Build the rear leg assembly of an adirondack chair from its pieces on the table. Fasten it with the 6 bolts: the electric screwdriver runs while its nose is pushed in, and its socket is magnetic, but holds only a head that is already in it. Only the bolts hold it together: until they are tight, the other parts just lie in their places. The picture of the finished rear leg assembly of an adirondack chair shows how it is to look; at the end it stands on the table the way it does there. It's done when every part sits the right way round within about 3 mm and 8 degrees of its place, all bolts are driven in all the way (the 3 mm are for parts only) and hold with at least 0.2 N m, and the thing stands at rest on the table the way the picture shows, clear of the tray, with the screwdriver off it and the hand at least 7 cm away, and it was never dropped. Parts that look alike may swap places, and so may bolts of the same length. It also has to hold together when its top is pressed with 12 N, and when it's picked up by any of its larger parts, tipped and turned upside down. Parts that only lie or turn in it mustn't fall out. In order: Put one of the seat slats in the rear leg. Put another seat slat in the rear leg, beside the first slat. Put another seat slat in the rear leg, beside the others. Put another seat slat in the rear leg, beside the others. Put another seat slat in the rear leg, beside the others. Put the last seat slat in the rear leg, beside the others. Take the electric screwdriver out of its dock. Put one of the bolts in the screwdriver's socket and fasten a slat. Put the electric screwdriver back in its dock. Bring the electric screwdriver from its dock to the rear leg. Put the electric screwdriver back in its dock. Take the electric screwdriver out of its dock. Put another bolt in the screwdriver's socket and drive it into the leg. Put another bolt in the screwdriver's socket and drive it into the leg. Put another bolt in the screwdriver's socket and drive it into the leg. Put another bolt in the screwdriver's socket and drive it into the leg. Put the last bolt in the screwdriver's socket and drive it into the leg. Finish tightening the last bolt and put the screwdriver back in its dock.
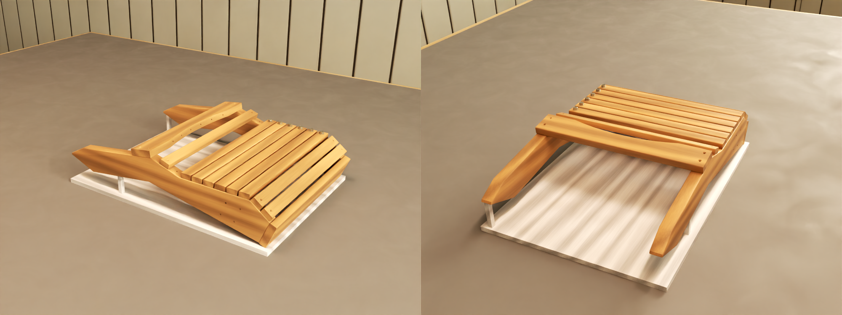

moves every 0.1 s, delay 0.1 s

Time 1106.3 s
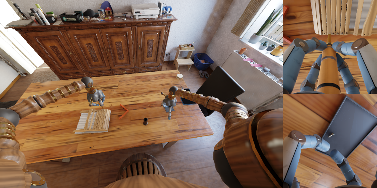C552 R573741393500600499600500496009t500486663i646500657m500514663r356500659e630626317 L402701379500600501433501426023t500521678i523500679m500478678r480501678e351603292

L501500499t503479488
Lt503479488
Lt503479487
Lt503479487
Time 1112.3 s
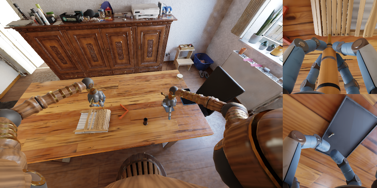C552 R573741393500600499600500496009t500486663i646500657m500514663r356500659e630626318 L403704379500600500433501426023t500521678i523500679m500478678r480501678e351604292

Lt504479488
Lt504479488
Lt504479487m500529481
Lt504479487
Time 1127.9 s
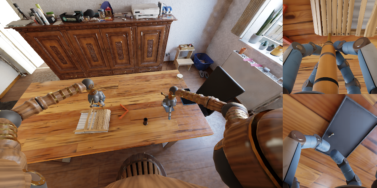C552 R572740393500600499600500496009t500486663i646500657m500514663r356500659e630626318 L403705380501600502433502426020t500524679i521487676m494484675r485507675e351605292

Lt501485491
Lt501485492r506500497
Lt501485492
Lt501485492
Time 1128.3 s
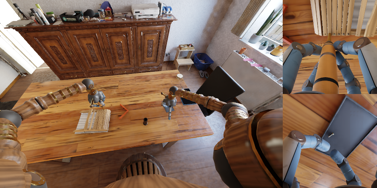C552 R572740393500600499600500496009t500486663i646500657m500514663r356500659e630626318 L403705380501600502433502426021t500524678i521487676m494484675r485507675e351605292

Lt501484492m500501500
Lt501484491
Lt501484491
Lt501484492
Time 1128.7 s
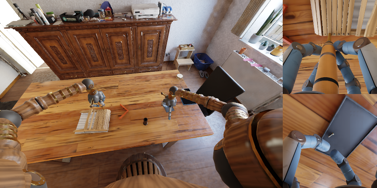C552 R572740393500600499600500496009t500486663i646500657m500514663r356500659e630626318 L403705380501600502433502426021t500524678i521487676m494484675r485507675e351605292

Lt501485492
Lt501485492
Lt501484492m501500500
Lt501484491m500499500
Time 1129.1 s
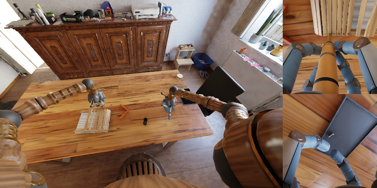C552 R572740393500600499600500496009t500486663i646500657m500514663r356500659e630626318 L403705380501600502433502426021t500524679i521487676m494484675r485507675e351605292

Lt501484491
Lt501485492i484521492m500501500
Lt501485491i484520492m507511494r503498498
Lt501485491
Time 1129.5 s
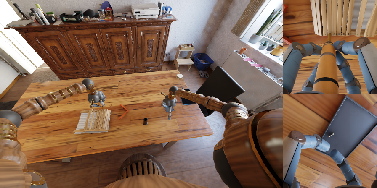C552 R572740393500600499600500496009t500486663i646500657m500514663r356500659e630626318 L403705380501600502433502426021t500524679i521487676m493483675r485507675e351605292

Lt501485491i484521492m504503498r504500498
Lt501484492
Lt501484492
Lt501484492
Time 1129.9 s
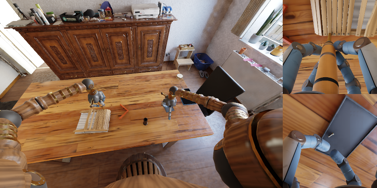C552 R572741393500600499600500496009t500486663i646500657m500514663r356500659e630626318 L403705380501600502433502426020t500524678i521487676m495484675r485507675e351605292

Lt501484491
Lt501484491m503504498
Lt501484491
Lt501484491
